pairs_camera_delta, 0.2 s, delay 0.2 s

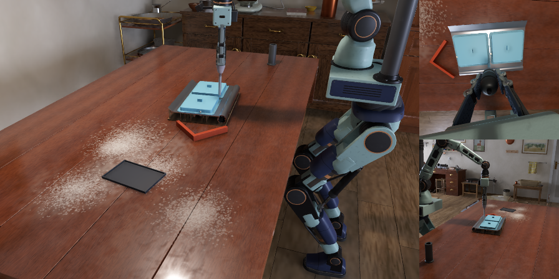R 42 -299 1242, -1 85 53, 5 -53 85, 36. Base. Camera 554, 0 -87 -49

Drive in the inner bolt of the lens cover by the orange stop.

position x=+10 y=+12 z=-6 rotation rx=+3.4 ry=-1.0 rz=+1.7 grip=-10 | base forward=+0 left=+0 turn_left=+0.0
